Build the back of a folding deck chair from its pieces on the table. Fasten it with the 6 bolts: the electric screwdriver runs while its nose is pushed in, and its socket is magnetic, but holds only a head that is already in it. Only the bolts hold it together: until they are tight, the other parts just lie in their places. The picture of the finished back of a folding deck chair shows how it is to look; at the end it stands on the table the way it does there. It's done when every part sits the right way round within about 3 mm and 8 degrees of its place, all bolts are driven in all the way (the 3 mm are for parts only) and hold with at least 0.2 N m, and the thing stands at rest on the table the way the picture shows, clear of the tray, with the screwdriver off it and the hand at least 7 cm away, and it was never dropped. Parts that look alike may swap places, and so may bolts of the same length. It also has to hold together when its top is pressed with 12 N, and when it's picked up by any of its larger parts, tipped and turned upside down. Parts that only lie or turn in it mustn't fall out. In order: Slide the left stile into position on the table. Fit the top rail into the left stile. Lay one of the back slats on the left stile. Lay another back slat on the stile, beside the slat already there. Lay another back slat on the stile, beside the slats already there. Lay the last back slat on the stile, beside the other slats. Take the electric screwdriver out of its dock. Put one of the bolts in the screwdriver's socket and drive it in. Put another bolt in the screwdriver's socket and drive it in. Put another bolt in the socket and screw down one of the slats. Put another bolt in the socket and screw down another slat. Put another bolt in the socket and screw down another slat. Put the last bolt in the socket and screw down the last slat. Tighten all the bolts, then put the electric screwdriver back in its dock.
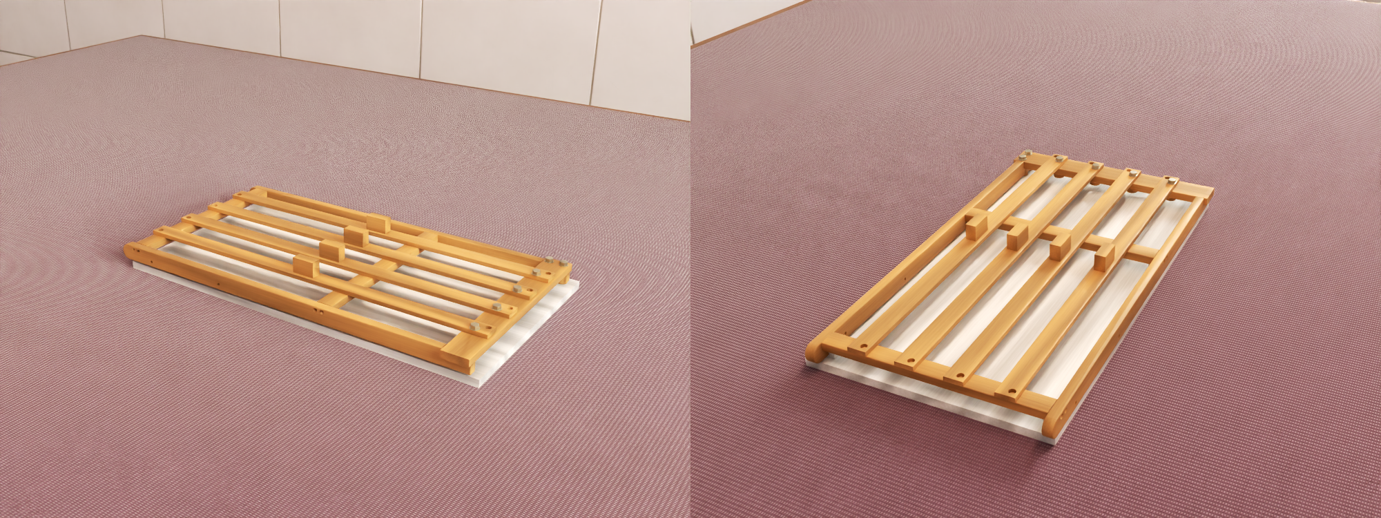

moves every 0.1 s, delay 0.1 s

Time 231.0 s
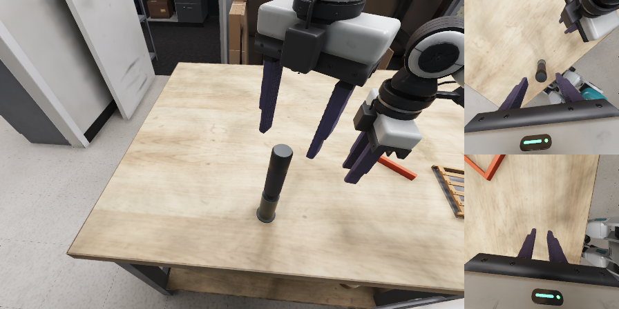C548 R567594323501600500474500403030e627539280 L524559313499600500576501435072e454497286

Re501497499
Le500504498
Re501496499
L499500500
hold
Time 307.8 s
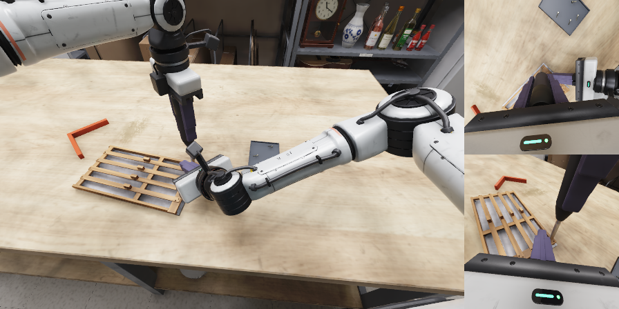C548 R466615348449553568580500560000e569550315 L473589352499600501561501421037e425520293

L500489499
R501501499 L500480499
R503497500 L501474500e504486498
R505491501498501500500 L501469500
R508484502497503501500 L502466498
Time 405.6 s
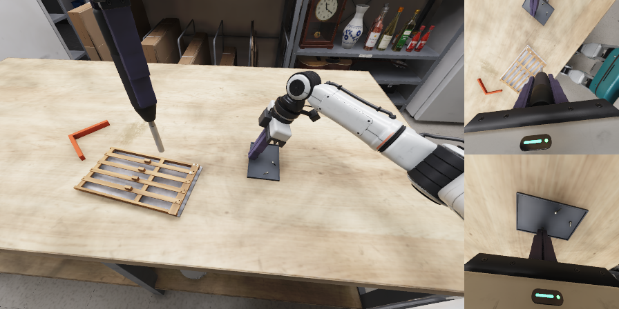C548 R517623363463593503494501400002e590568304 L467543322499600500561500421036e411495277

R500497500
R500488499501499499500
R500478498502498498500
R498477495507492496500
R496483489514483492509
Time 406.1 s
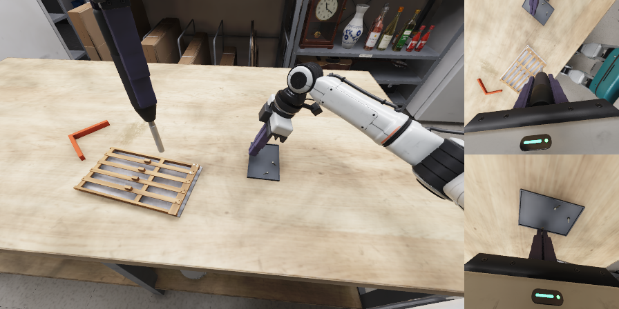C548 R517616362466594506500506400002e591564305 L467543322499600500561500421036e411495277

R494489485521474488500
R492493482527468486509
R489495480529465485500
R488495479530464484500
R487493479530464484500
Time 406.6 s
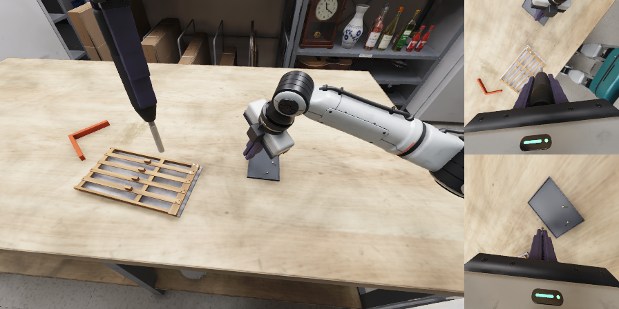C548 R512612353478592533554540425003e596563303 L467543322500600500561500421036e410495277

R487492479530464484500
R485491479530464484500
R484491478530464484500
R484492477530464484500
R483492477530464485500
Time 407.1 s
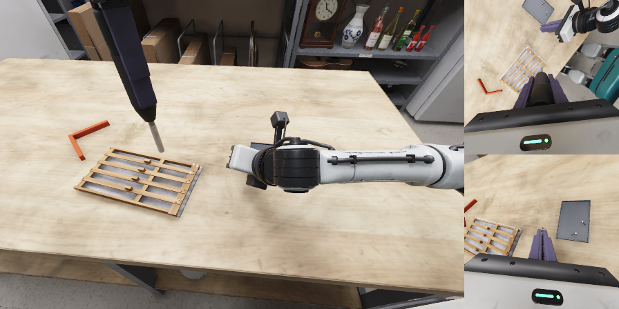C548 R503607340467567566594533513003e601562301 L467543322500600500561500421036e411495277

R483492480528467486500e511495495
R483492484524472488500
R483494494517480491500
R484497506509489495500
R487499512
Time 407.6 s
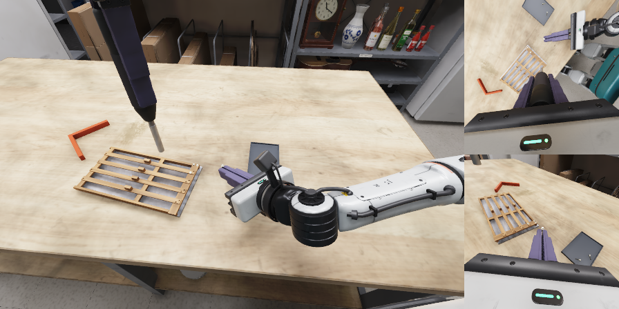C548 R494604334448549570580500560003e603559300 L467543322499600500561500421036e411495277

R491500510500499500500
R495500506
hold
R500500501
hold
hold
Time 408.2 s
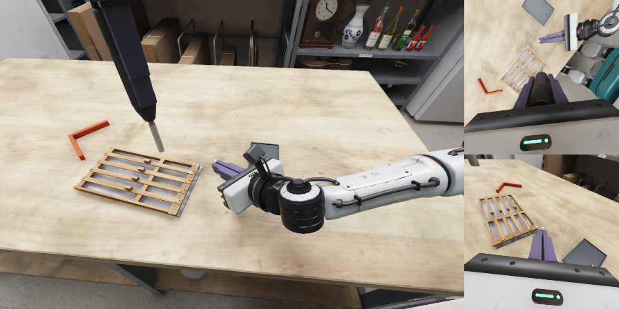C548 R491604337447549569580500560003e601559302 L467543322499600500561500421036e411495277

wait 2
L501500501
L505502503
L512507507
L520513513
L526518517e523505513
L529520519
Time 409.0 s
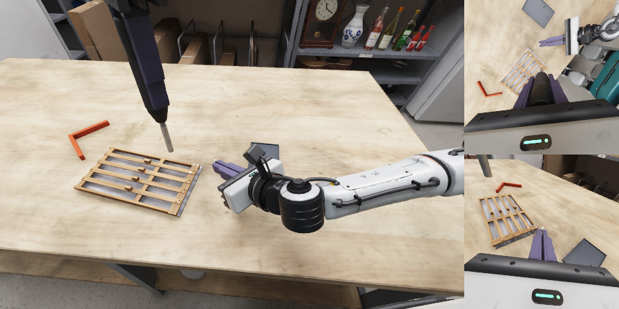C548 R491604337447549569580500560003e601559302 L474548326499600500561500421036e418497282

L531521519501500500500
L531522520
L528521518
L522518515
L515514510
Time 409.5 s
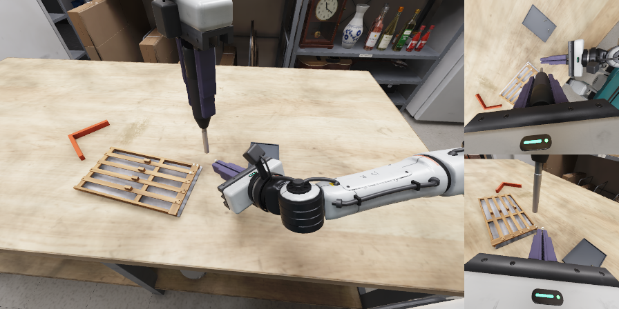C548 R491604337447549569580500560003e601559302 L489560336499600500561500421036e434504290

L507510504e506503502
R500499500501500500500 L502505500
L500501500
R500500499
hold
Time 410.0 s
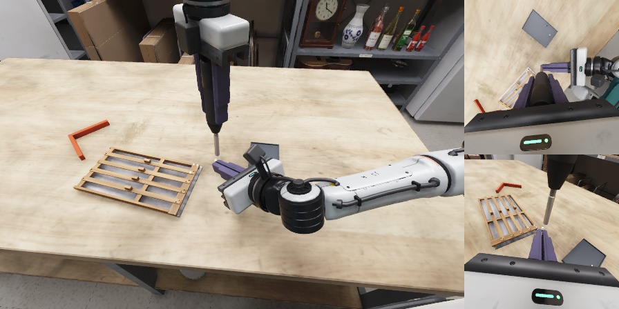C548 R491604338447549570580500560003e601559302 L492564338499600500561501421036e435505290

hold
L500498499
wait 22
L500499500
L500501500
L499504500
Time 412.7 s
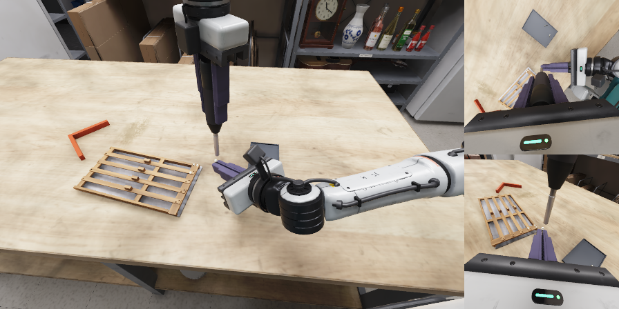C548 R491604337447549570580500560003e601559302 L492565338499600500561501421036e435505290

L498507499
L497508499
L498506499
L499504500
L500503500
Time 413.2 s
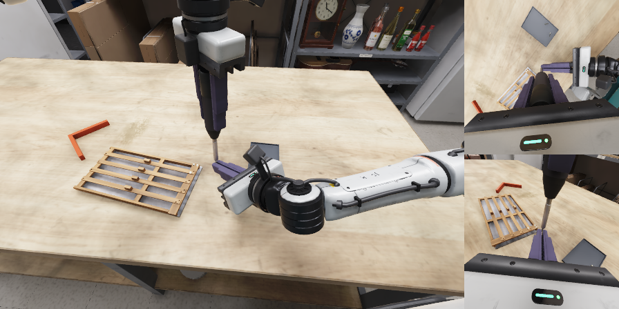C548 R491604337447549570580500560003e601559302 L491569338499600500561501421036e433507291

L500504500
R500499500 L500503500
R500497500502500502500 L500503500
R499497501507500506509
R499498502512500509500 L500502499
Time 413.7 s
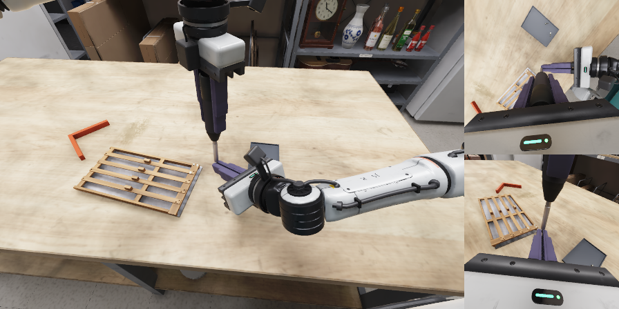C548 R491604338446545571580500560003e602561300 L491570338499600500561500421036e433508291

R499498502513500510500 L500502499
R499497502513500510500 L499502499
R499497502513500510500 L499503499
R499497502514500510500 L500503499
R499497502514500510500 L500503499
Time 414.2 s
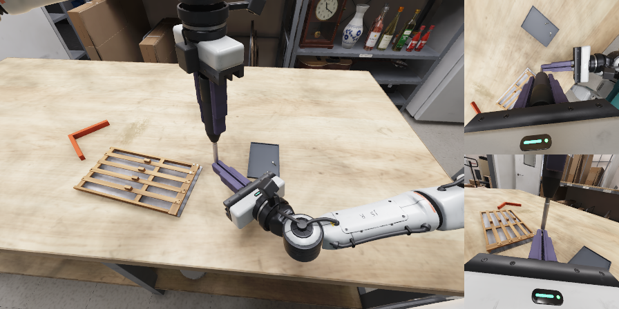C548 R491604339440517579580500560003e604573292 L491571338500600501561501421036e433508291

R499496500512500509500 L500503499
R499496499508500505500 L500504499
L499504499
hold
L500502500
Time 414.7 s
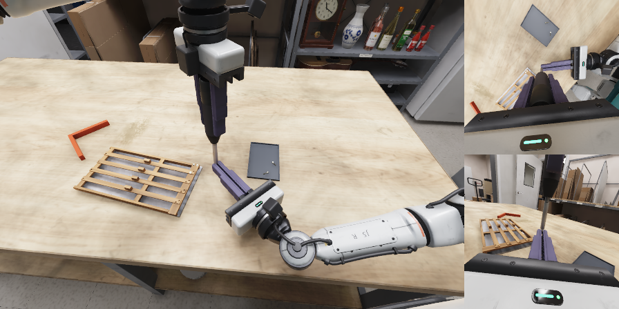C548 R491604338440504580580500560003e603577290 L491572338499600501561501421036e433508291

L501498500
L501497500
L501497500
Le501497499
hold
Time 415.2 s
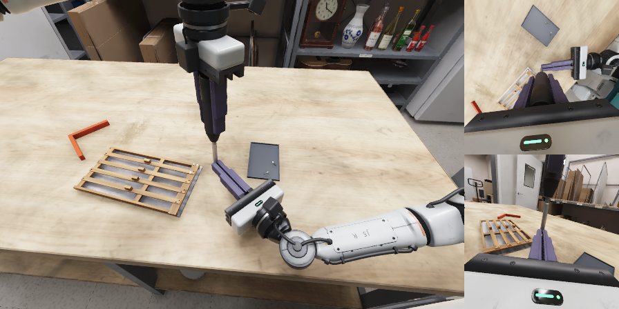C548 R491603339440503580580499560003e603577290 L491571338499600500561501421036e433508291

hold
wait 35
R500500500500500500515
R500500500500500500509
hold
hold
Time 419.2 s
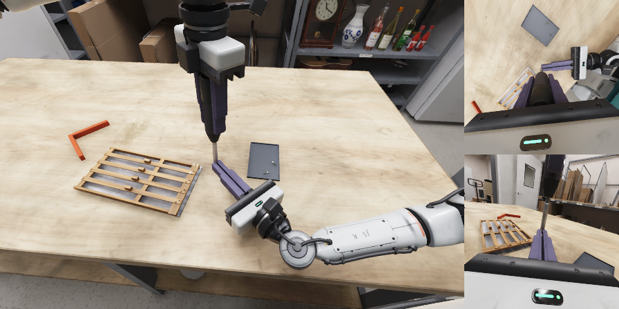C548 R491604338440503580580500560013e603577290 L491571338499600501561501421036e433508291

hold
hold
L500497500
R501501499 L500495500
R502501497 L500492500
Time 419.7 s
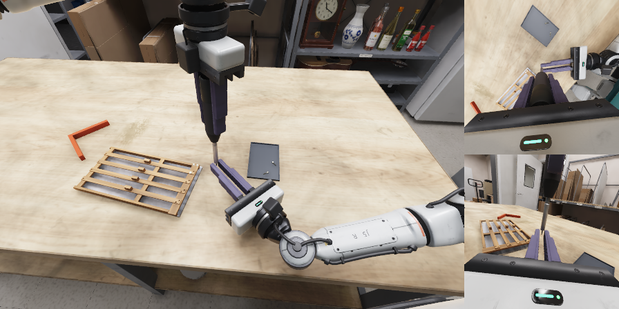C548 R491604338440503580580499560012e603577290 L491571338499600500561501421036e433507291

R503501495 L500490499
R501502495499500500500 L497491499
R496503495497500498500 L489496500
R487504494494500495497 L480504500
R477506491489500492500e480499516 L471512498
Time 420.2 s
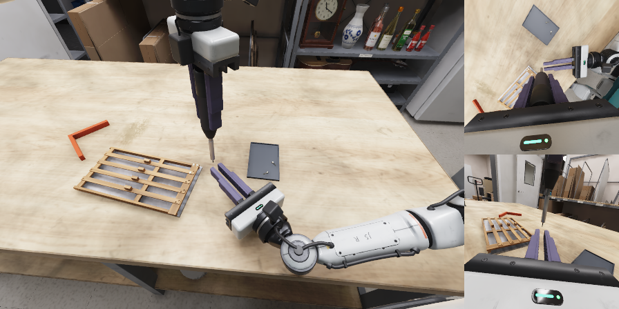C548 R489605336440509579580500560012e602578290 L487569338499600500561501421036e429507290

R471509488486500490500 L467516496
R469510486485500488509 L467516495e469505492
R468510485484500487497 L472515495
R468509484483500488500 L481515497
R470510489485500489500 L489517498
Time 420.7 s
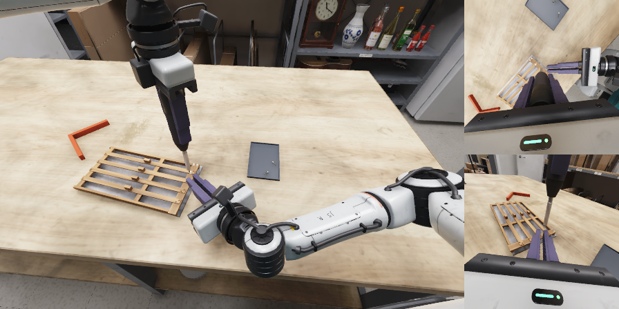C548 R472610329446543572580500560007e581578301 L472578336500600500561501421036e415510287

R474510501490499492500 L494516499
R479510509495499496500 L497513500
R487509510498500499500 L498507500
R494509507499500500500 L499503499
R498508503
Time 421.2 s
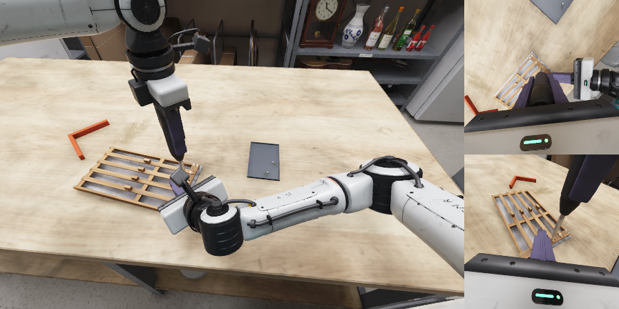C548 R462615332449554567580500560000e570576304 L469585336499600500561501421036e412513287

R500507500 L500499500
R500505499
hold
hold
hold
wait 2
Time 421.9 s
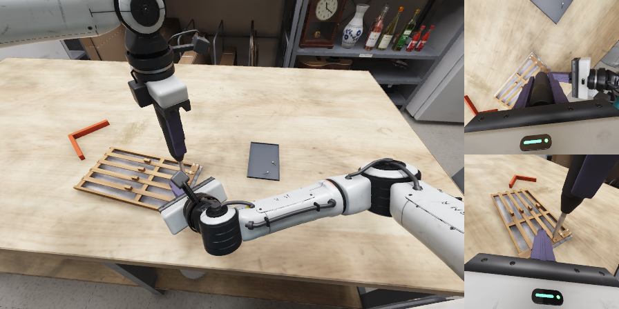C548 R462616332449553567580500561000e570577304 L469585336499600500561501421036e412514288

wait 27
L500499500
L500500500
L500501499
L500502499
L500502500
R501504500 L501501500
hold
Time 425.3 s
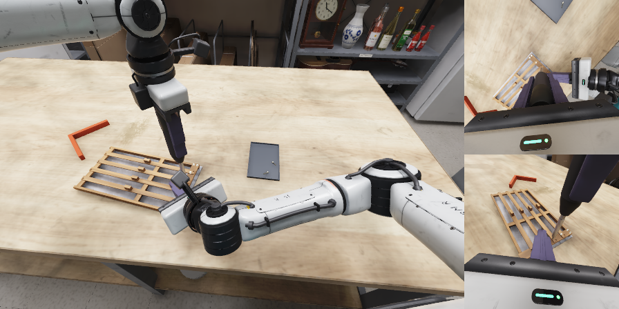C548 R462616332449553567579500561000e570577304 L470586335499600500561501421036e412514288

L500499501
hold
L499499500
hold
L499499499
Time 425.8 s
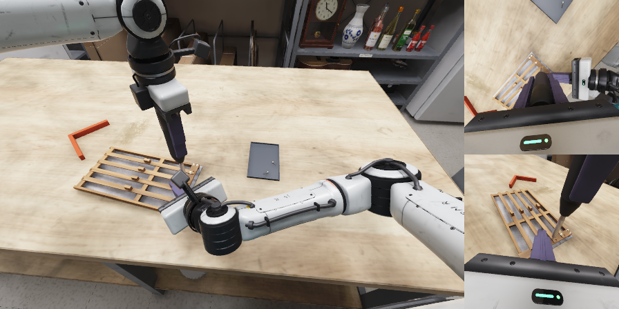C548 R462616332448553567579500561000e570577304 L469586336499600500561501421036e412514288

L500500499
hold
L500500501
hold
hold
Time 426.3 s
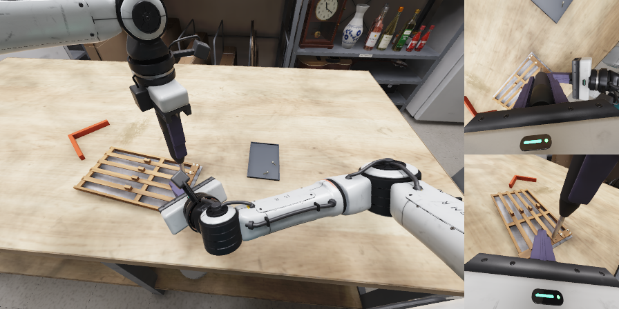C548 R462616332448553567579500561000e570577304 L469587336499600500561501421036e412515288

R501504499
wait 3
L500499500e501496499
L500500500
L500501500
L500502501
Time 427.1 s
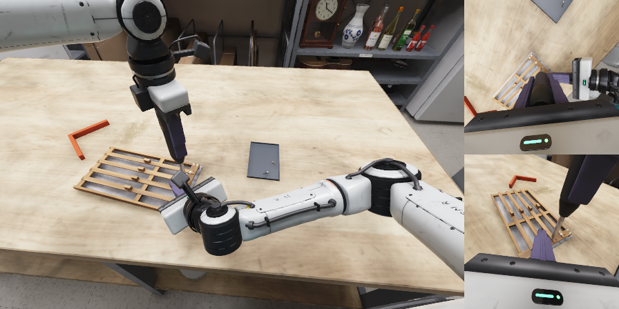C548 R462616332449553567579500561000e570577304 L469587336499600500561501420036e412514288

L500502500
L500502499
L500502499
L501503499
hold
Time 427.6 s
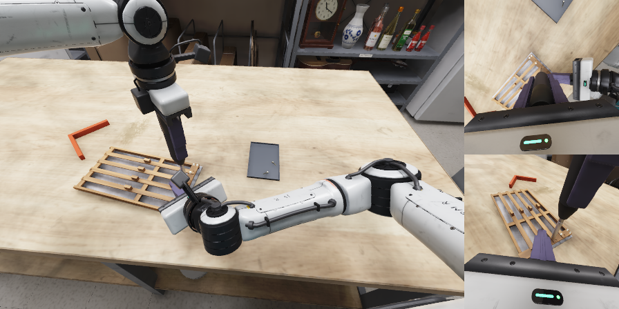C548 R462616332449553567580500561000e570577304 L469588336499600501561501421036e412514288

L500503499
hold
L499502499
L499503499
hold
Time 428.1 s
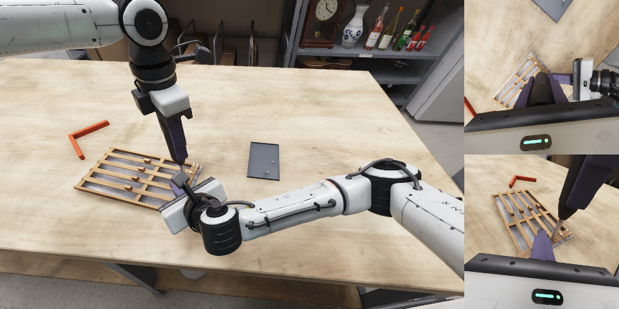C548 R462616332449553567579500561000e570577304 L469588335499600501561501421036e412514288

L500503500
L500503501
L500503500
hold
L500503499
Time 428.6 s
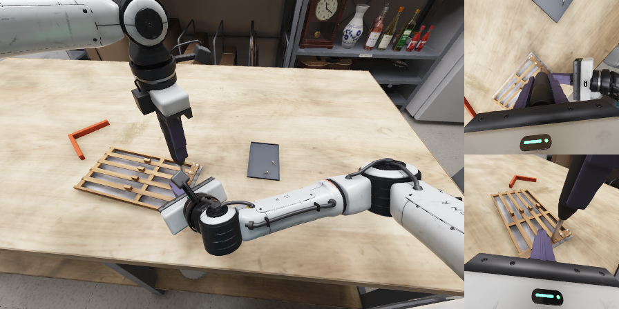C548 R462616332449553567580500561000e570577304 L469588336499600501561501421036e412515288

hold
hold
hold
hold
hold
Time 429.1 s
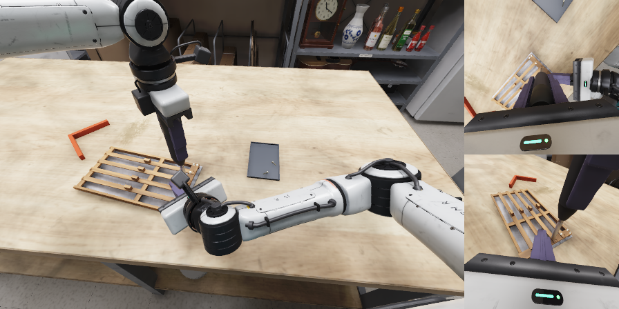C548 R462616332449553567580500561000e570577304 L469588336499600501561501421036e412515288

L500503499
hold
hold
L500503500
L500504500
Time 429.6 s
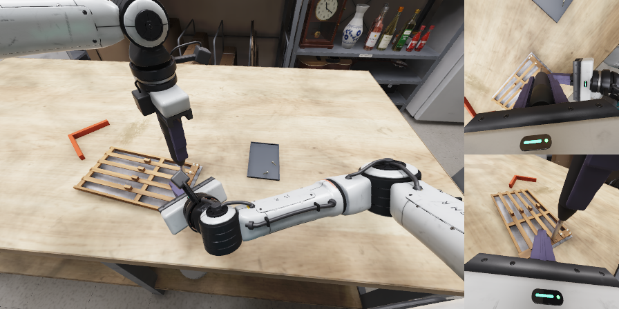C548 R462616332449553567580500561000e570577304 L469589335499600501561501421036e412515288

hold
hold
hold
hold
hold
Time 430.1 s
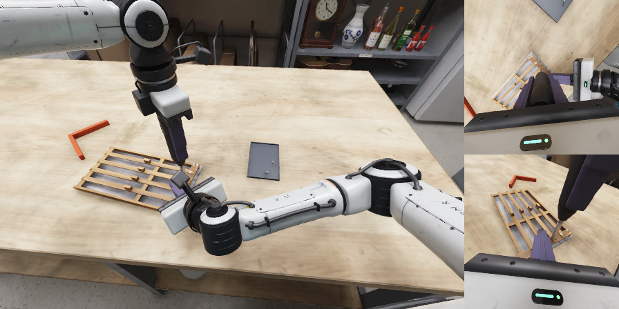C548 R462616332449553567580500561000e570577304 L470589336499600501561501421036e412515288

hold
L500504499
hold
hold
hold
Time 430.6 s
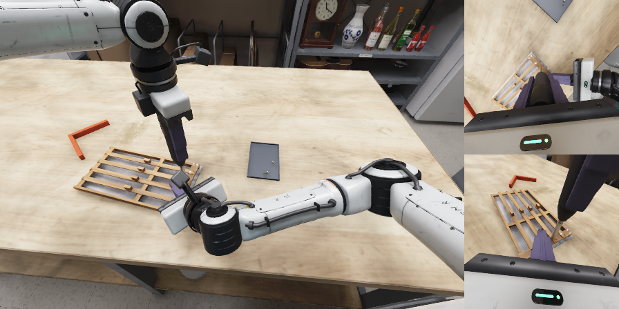C548 R462616332449553567580500561000e570577304 L470589335499600501561501421036e412515288

hold
hold
hold
hold
L500504500
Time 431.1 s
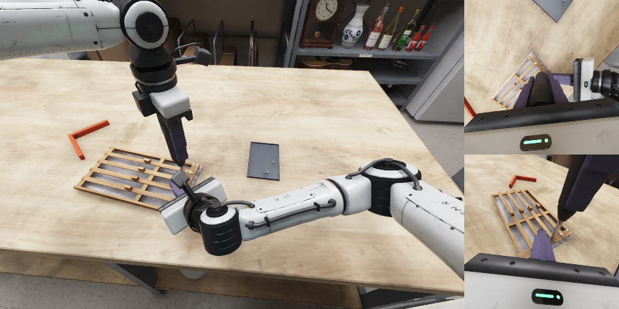C548 R462616332449553567580500561000e570577304 L469589335499600501561501421036e412515288

hold
hold
hold
hold
hold
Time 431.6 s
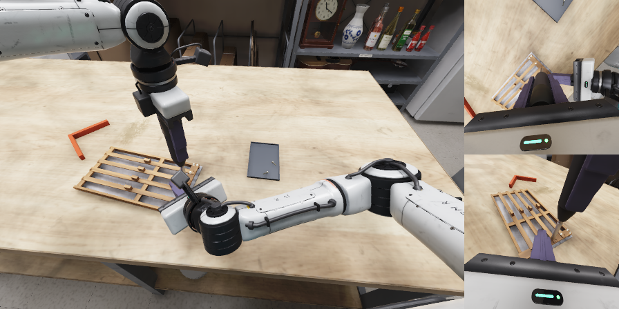C548 R462616332449553567580500561000e570577304 L470589336499600501561501421036e412515288

hold
L500504500
hold
hold
hold
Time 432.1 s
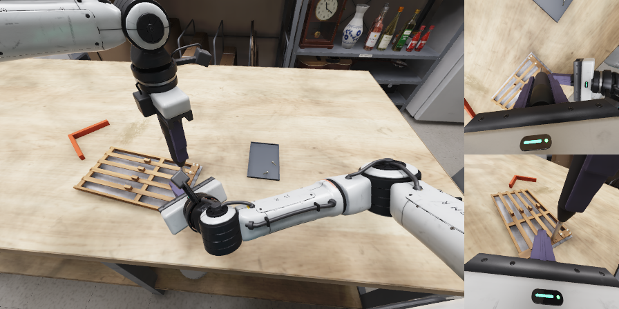C548 R462616332449553567580500561000e570577304 L470590336499600501561501421036e412515288

hold
L500505499
L500504500
hold
hold
